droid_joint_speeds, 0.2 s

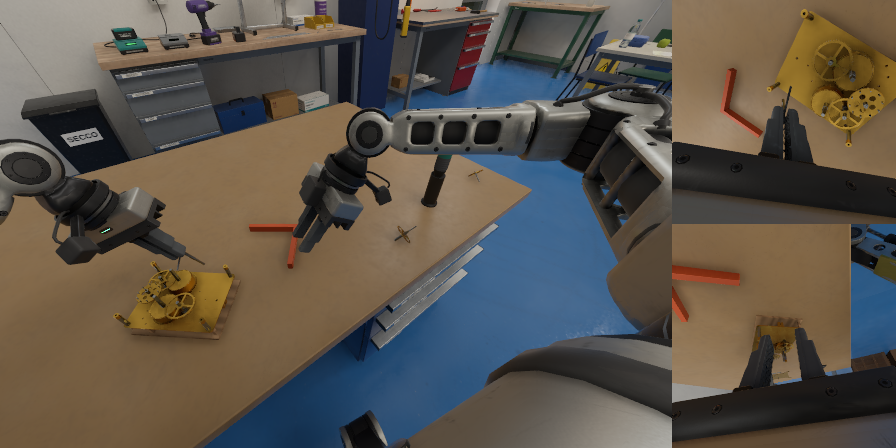R joints 86 55 -92 113 104 -58 143, 407 -105 167, 2 55 -84, -100 2 -1, 26. L joints 67 37 -64 90 87 -85 -145, 489 108 150, 0 -39 -92, 23 89 -38, 4. Torso joints 384. Base. Head -25 45. Camera 114 -34 500, 64 -30 -71, -42 -91 0

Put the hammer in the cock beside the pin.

[0.30, 0.21, -0.01, -0.10, -0.08, -0.79, -0.14, 0.76, 0.38, -0.36, -0.25, -0.86, -0.33, -0.39, -0.43, 1.00, 0.000, 0.000, 0.000, 0.00, 0.00, 0.00]
